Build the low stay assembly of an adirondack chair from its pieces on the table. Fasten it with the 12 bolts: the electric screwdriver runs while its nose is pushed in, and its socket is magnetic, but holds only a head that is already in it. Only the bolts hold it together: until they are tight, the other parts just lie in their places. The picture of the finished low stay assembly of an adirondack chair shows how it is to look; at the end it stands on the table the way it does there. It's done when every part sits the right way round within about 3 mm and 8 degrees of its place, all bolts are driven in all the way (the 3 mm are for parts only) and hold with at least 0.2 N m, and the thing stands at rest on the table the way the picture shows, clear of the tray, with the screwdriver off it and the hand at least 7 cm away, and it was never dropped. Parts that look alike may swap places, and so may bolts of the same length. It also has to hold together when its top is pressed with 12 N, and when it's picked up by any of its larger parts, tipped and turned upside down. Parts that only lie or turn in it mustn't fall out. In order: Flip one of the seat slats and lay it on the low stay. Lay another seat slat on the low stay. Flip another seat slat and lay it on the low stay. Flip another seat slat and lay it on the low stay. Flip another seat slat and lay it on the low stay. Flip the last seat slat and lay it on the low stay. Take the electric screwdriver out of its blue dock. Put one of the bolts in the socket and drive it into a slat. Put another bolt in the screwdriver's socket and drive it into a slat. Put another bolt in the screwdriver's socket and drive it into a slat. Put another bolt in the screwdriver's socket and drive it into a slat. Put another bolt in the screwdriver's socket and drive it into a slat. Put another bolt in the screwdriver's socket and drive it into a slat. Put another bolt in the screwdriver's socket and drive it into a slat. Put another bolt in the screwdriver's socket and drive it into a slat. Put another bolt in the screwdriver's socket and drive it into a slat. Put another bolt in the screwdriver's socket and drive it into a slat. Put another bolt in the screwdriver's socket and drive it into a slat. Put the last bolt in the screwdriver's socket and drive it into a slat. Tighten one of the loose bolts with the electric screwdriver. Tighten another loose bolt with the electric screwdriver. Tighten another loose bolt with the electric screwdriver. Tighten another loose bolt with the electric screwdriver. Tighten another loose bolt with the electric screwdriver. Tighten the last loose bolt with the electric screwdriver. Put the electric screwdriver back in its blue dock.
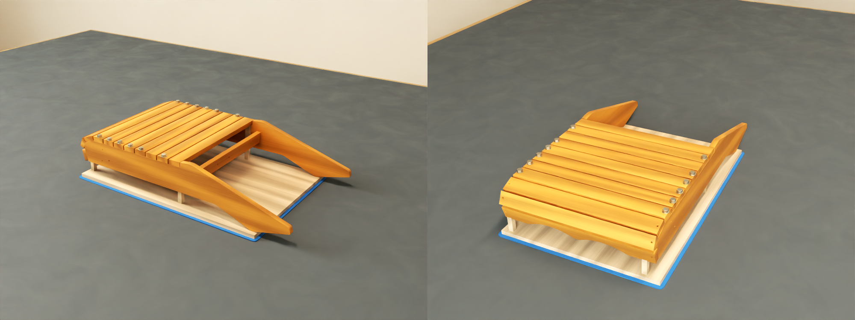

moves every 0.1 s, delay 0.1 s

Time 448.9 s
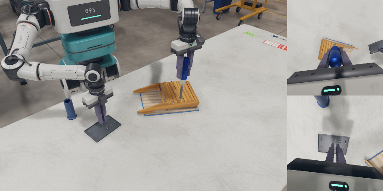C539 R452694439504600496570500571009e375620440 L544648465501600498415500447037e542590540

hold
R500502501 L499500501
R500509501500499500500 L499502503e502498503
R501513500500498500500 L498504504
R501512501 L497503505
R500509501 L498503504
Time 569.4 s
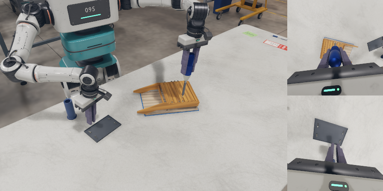C539 R436692433479598505439491421011e375622441 L551645467498600498415498447037e542588541

R494503494496506504503 L504506498
hold
R499500500
R500500500500500500496
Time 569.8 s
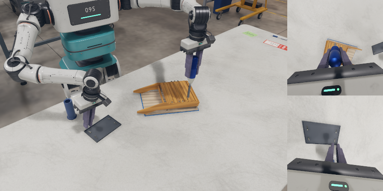C539 R434693430475597503433484427014e376622442 L553647466501600498415500447037e542589541

R500500500
L500499500501500500500
R500499500500500500506
hold
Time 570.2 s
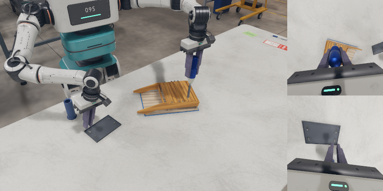C539 R434693430474597503433484427009e376622442 L553647466501600499415500447037e542589540

R500500500
hold
hold
hold
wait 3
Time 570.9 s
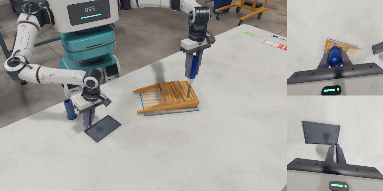C539 R434693430474597503433484427010e376622442 L553647466501600499415500447037e542589540

hold
hold
hold
hold
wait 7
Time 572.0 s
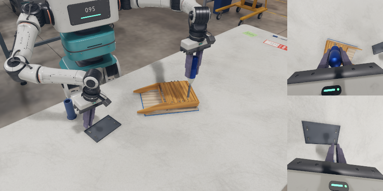C539 R434693430474597503433484427010e376622442 L553647466501600499415500447037e542589540

hold
hold
hold
hold
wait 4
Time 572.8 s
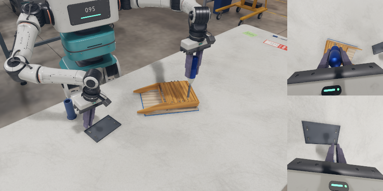C539 R434693430474597503433484427010e376622442 L553647466501600499415500447037e542589540

hold
hold
hold
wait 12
R500504501 L499500501
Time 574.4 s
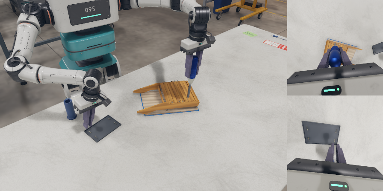C539 R434693430474597503433484427010e376622442 L553647466501600499415500447037e542589540

R500511501 L499502503
R499513501 L498505504
R499510501 L498507504
R499508500 L498506504
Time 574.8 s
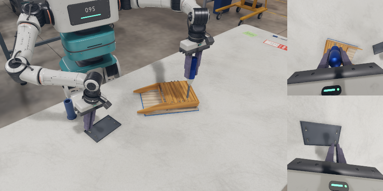C539 R433697431474597503433484427010e376624442 L553650468501600499415500447037e543590542

R500508500 L499504502
R500506500500500500497 L500502500
R501503501 L500502500
R501501502501500500500
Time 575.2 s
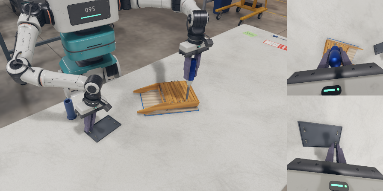C539 R434700431474597503433484427006e377625443 L552652468501600499415500447037e543591542

R501501502502500499500
R501501502503500497500
R501502502505500495500
R500502501507500495500
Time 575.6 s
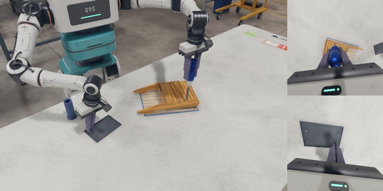C539 R434700432478597507433491426004e375626443 L552652468501600499415500447037e543591543

R500502501507500495500 L500499500
R500503501505500496500
hold
hold
